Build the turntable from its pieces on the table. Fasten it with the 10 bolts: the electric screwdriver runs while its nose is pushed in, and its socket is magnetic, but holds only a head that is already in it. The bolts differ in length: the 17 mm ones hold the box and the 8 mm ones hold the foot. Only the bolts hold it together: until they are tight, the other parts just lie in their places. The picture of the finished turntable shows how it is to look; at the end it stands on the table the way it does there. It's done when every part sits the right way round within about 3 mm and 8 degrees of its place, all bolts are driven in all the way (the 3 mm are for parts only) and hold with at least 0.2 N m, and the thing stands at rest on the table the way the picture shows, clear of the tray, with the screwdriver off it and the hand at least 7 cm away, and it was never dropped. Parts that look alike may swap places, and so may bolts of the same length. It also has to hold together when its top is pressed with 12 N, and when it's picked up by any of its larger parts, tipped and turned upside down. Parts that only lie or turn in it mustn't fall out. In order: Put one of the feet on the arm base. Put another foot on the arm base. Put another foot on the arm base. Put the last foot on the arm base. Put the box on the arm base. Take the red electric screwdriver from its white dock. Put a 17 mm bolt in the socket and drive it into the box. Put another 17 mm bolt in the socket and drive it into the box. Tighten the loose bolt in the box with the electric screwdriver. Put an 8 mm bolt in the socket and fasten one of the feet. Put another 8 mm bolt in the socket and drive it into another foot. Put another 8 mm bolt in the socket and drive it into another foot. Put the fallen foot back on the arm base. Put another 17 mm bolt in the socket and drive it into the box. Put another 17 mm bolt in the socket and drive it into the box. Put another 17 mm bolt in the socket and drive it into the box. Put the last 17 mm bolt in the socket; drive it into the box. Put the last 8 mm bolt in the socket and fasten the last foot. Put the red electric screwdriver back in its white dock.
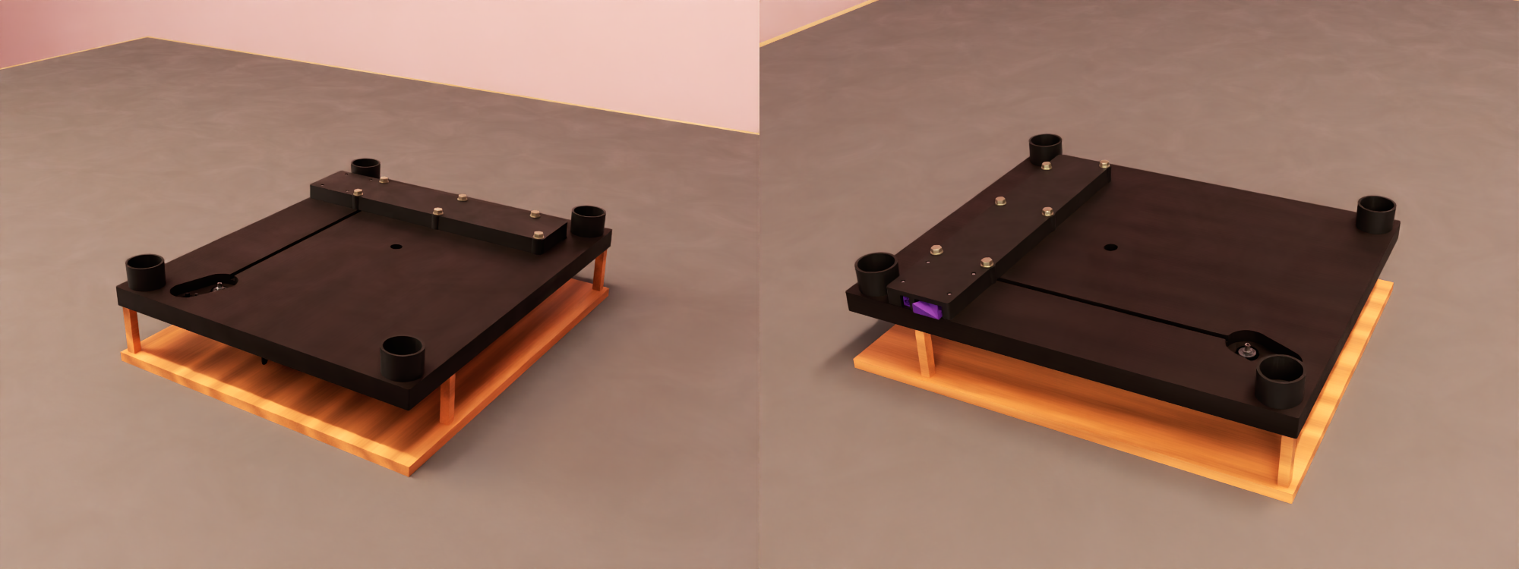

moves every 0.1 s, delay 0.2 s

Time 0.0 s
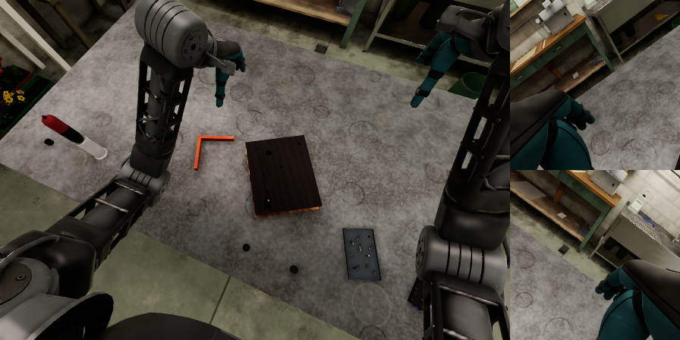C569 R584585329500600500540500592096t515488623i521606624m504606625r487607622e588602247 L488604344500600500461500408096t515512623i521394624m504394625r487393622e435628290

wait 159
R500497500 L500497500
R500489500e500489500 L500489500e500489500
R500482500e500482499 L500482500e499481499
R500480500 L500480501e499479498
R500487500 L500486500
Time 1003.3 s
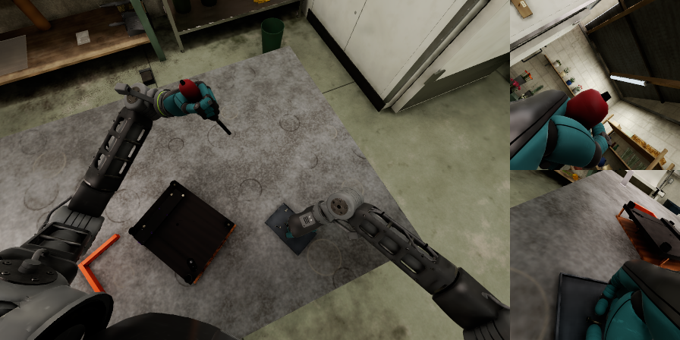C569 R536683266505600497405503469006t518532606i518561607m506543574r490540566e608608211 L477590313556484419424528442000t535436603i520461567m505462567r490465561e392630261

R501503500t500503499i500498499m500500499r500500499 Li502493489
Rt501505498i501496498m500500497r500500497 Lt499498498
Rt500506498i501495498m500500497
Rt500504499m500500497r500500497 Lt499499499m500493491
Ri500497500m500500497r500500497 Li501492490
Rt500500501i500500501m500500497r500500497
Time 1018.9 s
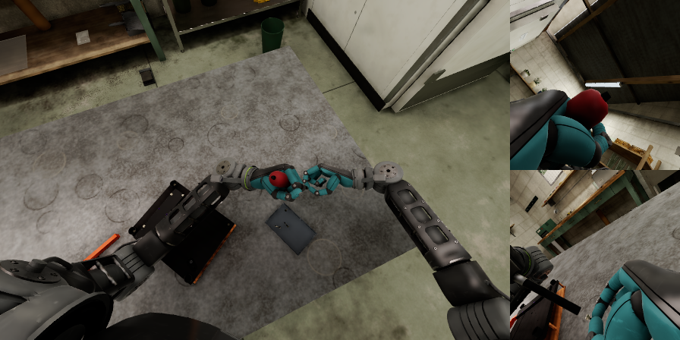C569 R539655293424531443445514582000t518541605i519553607m506545563r490543556e604610215 L524611273553480417433551445000t535435603i520461567m506462567r491465561e420645238

R499500500492485497500 Lm499493491
R499500501492486497500
R499500501493488497500 Lt499498499i502492490
R499499501495491498500
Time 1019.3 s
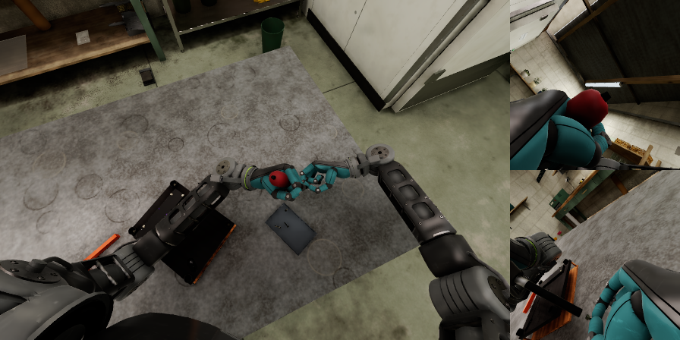C569 R539654293439526425430526567000t518541605i519553607m506545563r490543556e597608228 L524610273553481417433551445000t535435602i520461567m505462567r491465561e420645238

hold
R500500500 Lt500499500
Lm500493491
hold
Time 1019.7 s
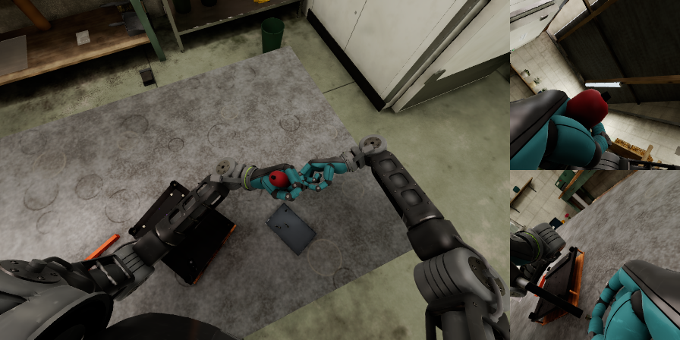C569 R539654293447522418424531557000t518541605i519553607m506545563r490543556e591606236 L524610273553481417433551445000t535435602i520461567m505462567r491465561e420645238

Lt499499499
Li501492490m501493491
Lr499492495
hold
hold
hold
hold
Lr499492494
hold
Lm500493491
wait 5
Lm499493491
hold
hold
hold
Li501492490
hold
R500498500 Lt499498499m500493491
R501495501500500499500 Lr500493493
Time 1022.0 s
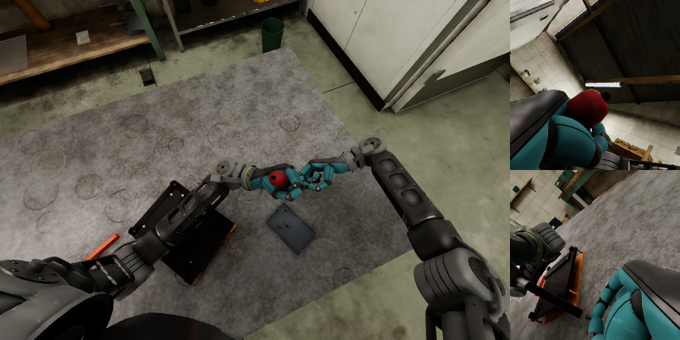C569 R539654293447522418424531557000t518541605i519553607m506545563r490543556e591606236 L524610273553481417433551445000t535436602i520461567m505462567r490465561e420645238

R501495501
R500497501 Lm501493491
R499499500
R498499499 Lt499498499
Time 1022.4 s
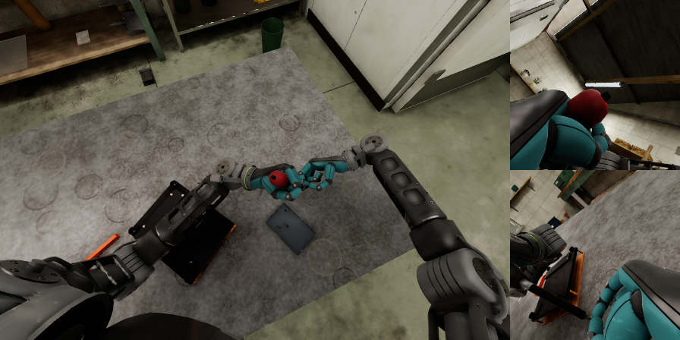C569 R539652293447523418425532557000t518541605i519553607m506545563r490543556e591605235 L524610273553481417433551445000t535435602i520461567m505462567r491465560e420645238

Lt500499499
R500499500 Lr499492494
R500498501 L500500500501500500500t500499500
R499498500 Lm500493492
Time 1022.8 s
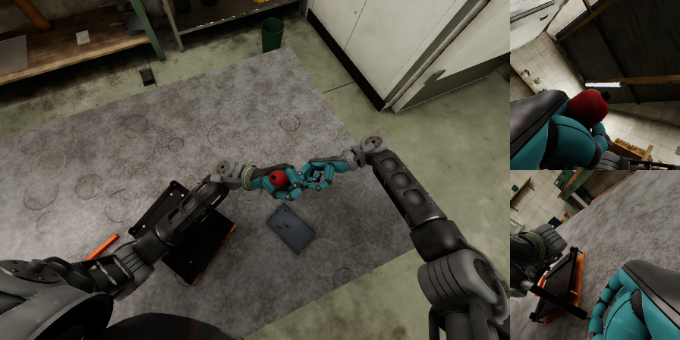C569 R538652293447523418424532557000t518541605i519553607m506545563r490543556e592605235 L524610273553481417433551445000t535435602i520461567m506462567r491465560e420645238

hold
R499498500 Lt499498499
hold
R499498501
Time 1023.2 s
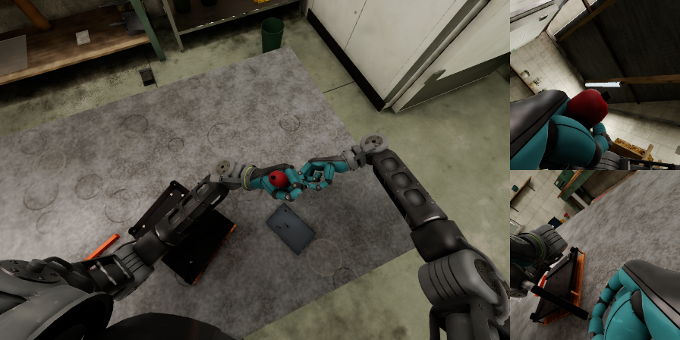C569 R538651293447523418425532557000t518541605i519553607m506545563r490543556e592605235 L524610273553481417434551445000t535436603i520461567m506462567r490465561e419645238

Lt499498498
Rt502506497
R500499499
R501499499
R500499500 Lt498498498
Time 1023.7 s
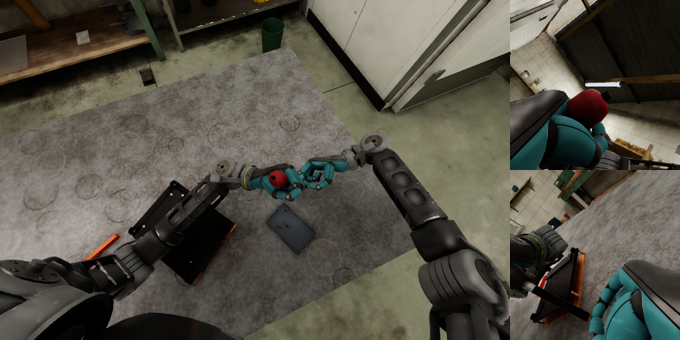C569 R538651293447523418425532557000t518541605i519553607m506545563r490543556e592605235 L524610273553481418434551445000t535435602i520461567m506462567r490465561e419645238

R498500501 Lr499492494
R498500501 Lm499493491
R500499499 Lt500499500
R500500499
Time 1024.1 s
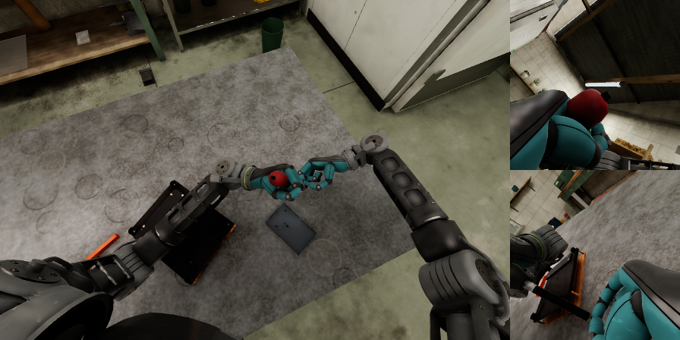C569 R538651293447523418425532557000t518541605i519553607m506545563r490543556e592605235 L524610273553481418434551445000t534435601i520461567m506462567r490465561e419645238

R497501500
R497500500 Lt500499500
R500499498
R501499499 Lm500493491r500492494
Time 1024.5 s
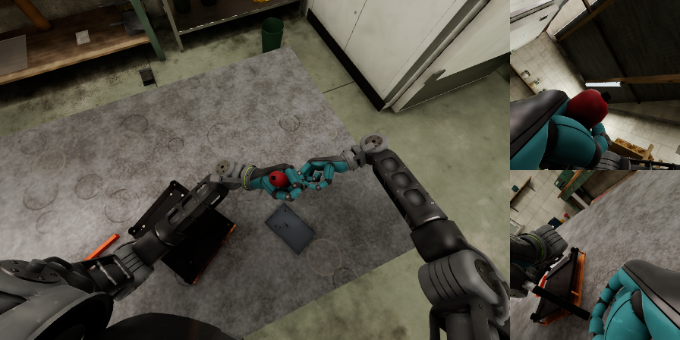C569 R538651293447523418425532557000t518541605i519553607m506545563r490543556e592605235 L524610273553481418434551445000t535435602i520461567m505462567r490465561e419645238

R498501501e499497503
R498500501 Lt499498499
R501498499
R501499498 Lm501493491
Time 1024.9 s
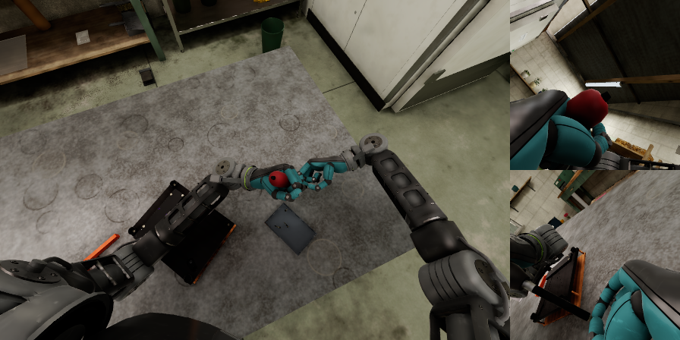C569 R538651292447523418424532557000t518541605i519553607m506545563r490543556e592605235 L524610273553481418434551445000t535436603i520461567m505462567r491465561e419645238

R498500500 Lt499498498
hold
R500499501
Lt500499500
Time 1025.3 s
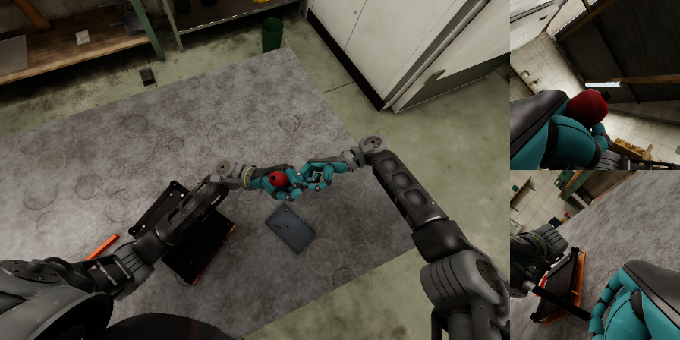C569 R537651292447523418425532557000t518541606i519553607m506545563r490543556e592605235 L524610273553481417434551445000t535435602i520461567m506462567r491465561e419645238

hold
hold
Lt499499499m500494491
Lr499492494
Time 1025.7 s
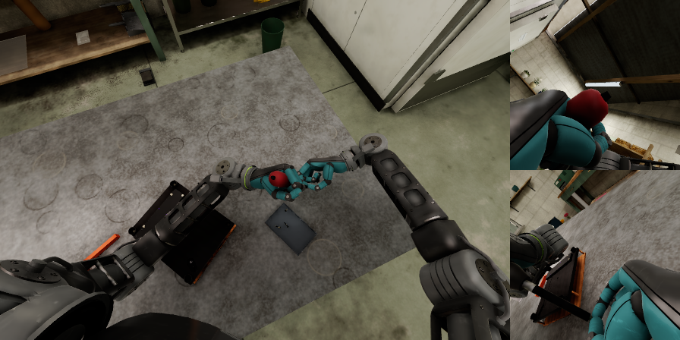C569 R538651292447523418424532557000t518541606i519553607m506545563r490543556e592605235 L524610273553481417434551446000t535436603i520461567m506462567r491465561e419645238

Lt499498499
Lt499498499m499493491
hold
R500500500501503501500 Li501492489
R500500500505509502500
R501500499509514503500 Lt499498498
R502499498510516503500
R501499498509516503500 Lt499497498
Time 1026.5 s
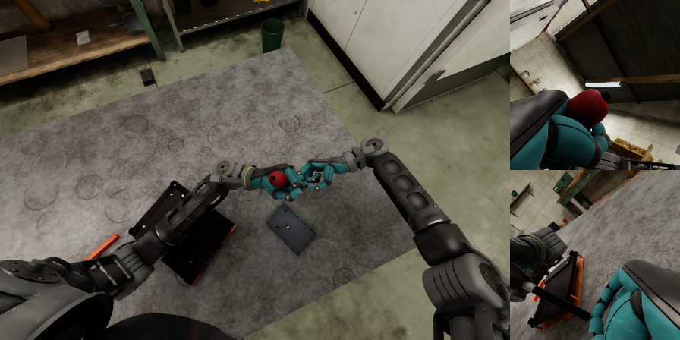C569 R537652293442524422427529563000t518541606i519553607m506545563r490543556e595606232 L524610273553481418433551445000t535435602i520461567m505462567r490465561e420645238

R500499500509516503500 Lm500493492
R500500500509516503500
R500500499510516503500e514504468
R501499498510516503500 Lm501493491
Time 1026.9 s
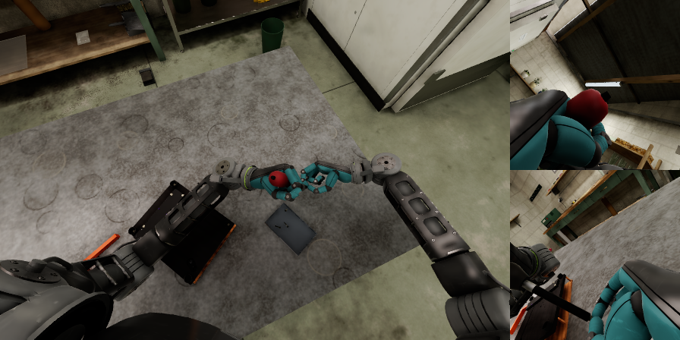C569 R537652293425531442443516581000t518541606i519553607m506545563r490543556e603609218 L524610273553481418434551445000t535435602i520461567m505462567r490465561e419645238

R501499499509516503500 Li501492490
R500500499509516504500 Lt499499499
R500500499510516504500
R500499498510516503500
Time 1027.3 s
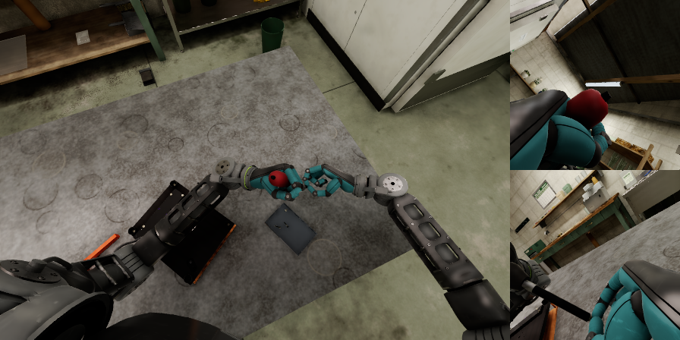C569 R537651294413535466464501593000t518541606i519553607m506545563r490543556e608611204 L524610273553481418434551445000t535435602i520461567m506462567r490465561e419645238

R500499498509516503500
R499499499509516503500
R498500498510516503500e482522468 Lt499498500
R498500498510516503500e474528466 Lm500493491
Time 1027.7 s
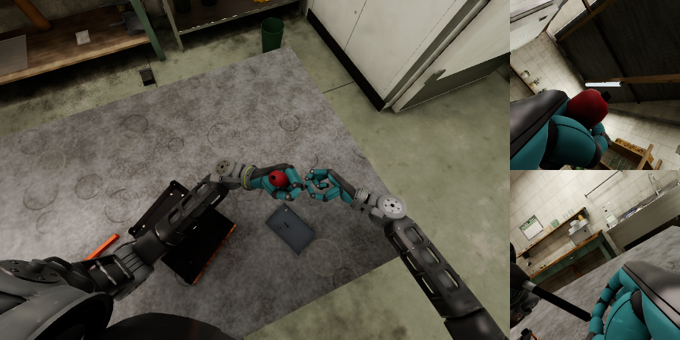C569 R537651294406534489484488598000t518541606i519553607m506545563r490543556e608615191 L524610273553481417434551446000t535435602i520461567m506462567r490465561e419645238

R498500498509516504500
R498499499509516504500e462530469
R499499499510515503500
R498500498510516503500 Lt499498498
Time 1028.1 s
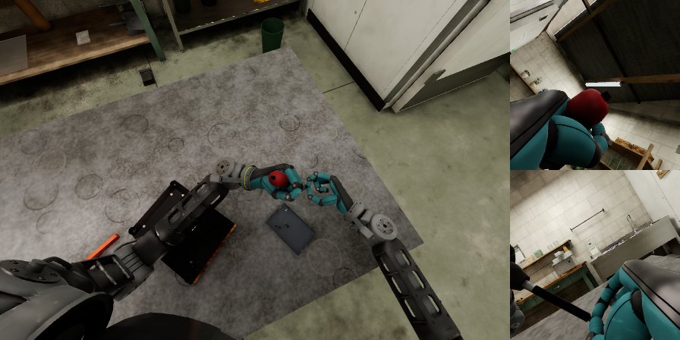C569 R537651294406528519511472595000t518541606i519553607m506545563r490543556e599625178 L524610273553482418433551445000t535435603i520461567m506462567r490465561e419645238

R498500499510516504500 Lm499493491
R498500499510516504500e436524481
R498500499510516503500 Lt499498498
R497500499508513503500i500495498
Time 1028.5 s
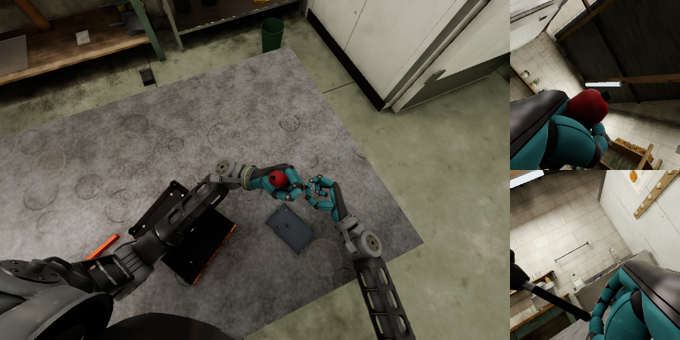C569 R537651295413520544534461585000t518541606i519553607m506545563r490543556e579637166 L524610273553481417434551446000t534435602i520461567m505462567r490465561e419645238

R498499500
Lt499498499
R501499501501500500500 Lm500493491
Lt499497499
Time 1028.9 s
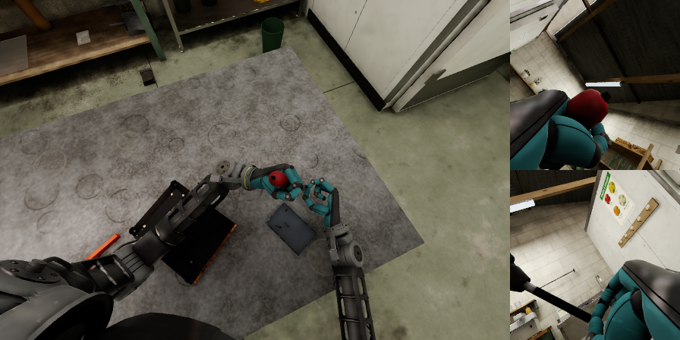C569 R537651295421511561550454573000t518541606i519553607m506545563r490543556e559642162 L524611273553481417433551445000t534435601i520461567m505462567r490465561e420645238

R498500500500500500500
Lm501493491
hold
hold
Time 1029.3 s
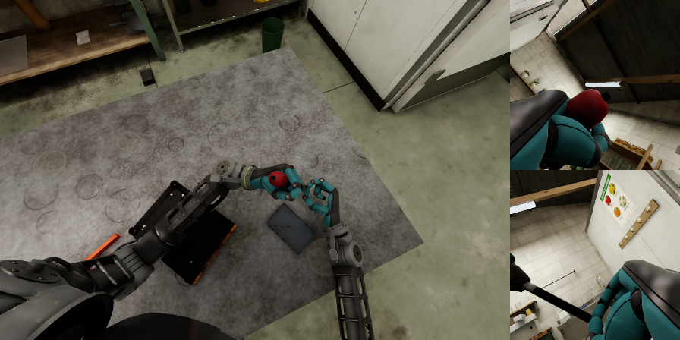C569 R537651295421511561550453573000t518540606i519553607m506545563r490543556e558642162 L524610273553481417434551445000t534435602i520461567m505462567r490465561e420645238

hold
R499499501499499500500
R499499501496493499500
R500499502493487497500
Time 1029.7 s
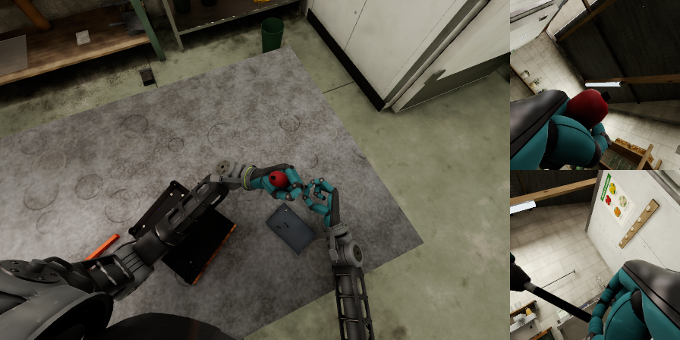C569 R537651295421511561550453573000t518540606i519553607m506545563r490543556e558642162 L524610273553481417434551445000t534435602i520461567m506462567r490465561e420645238

R501498502491485496500 Lt500499499
R501498501490484497500 Lm500493491
R499498500490484497500
R499499501491484497500
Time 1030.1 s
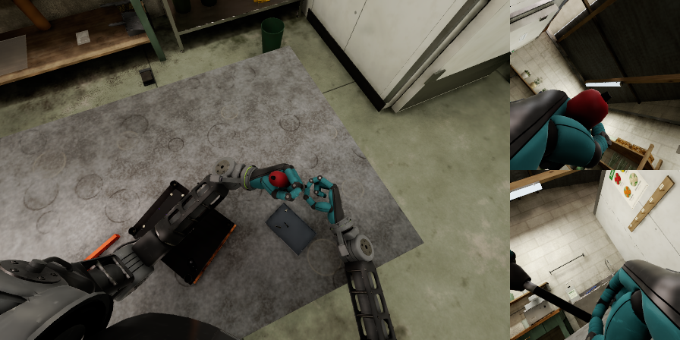C569 R537651295413518547536459584000t518540606i519553607m506545563r490543556e574639165 L524610273554482418434551445000t535435602i520461567m506462567r490465561e419645238

R500499501491484497500
R500499500490484497500
R500499501490484496500
R500499502491484496500 Lm499493491
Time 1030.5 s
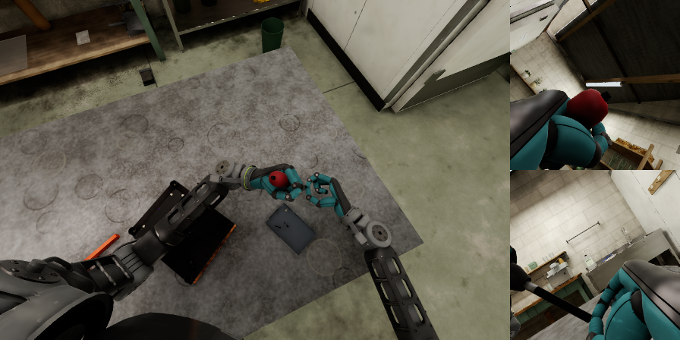C569 R536651294406527522514471595000t518541606i519553607m506545563r490543556e593630175 L524610273554481418434551445000t535435602i520461567m506462567r490465561e419645238

R500499502491484497500i501496498
R500500501490484497500 Lt499498499
R499500502490484496500
R499500502491485496500
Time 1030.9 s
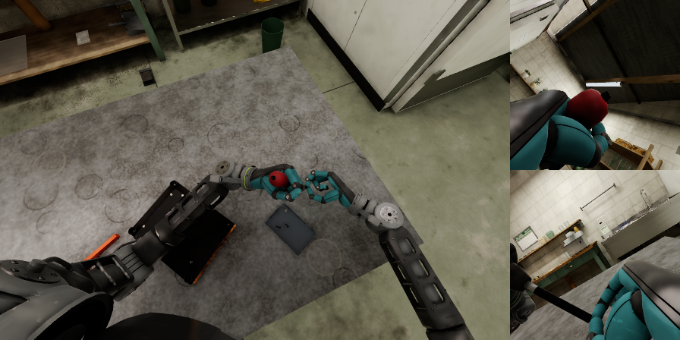C569 R536651294406532495489484598000t518541606i519553607m506545563r490543556e602623187 L524610273553481418433551445000t535435602i520461567m505462567r490465561e419645238

R499500502491485497500 L500499501
R500501502491484497500e499490533
R500500502491484497500 Lm500493491
R500500502491484496500 Lt498498498
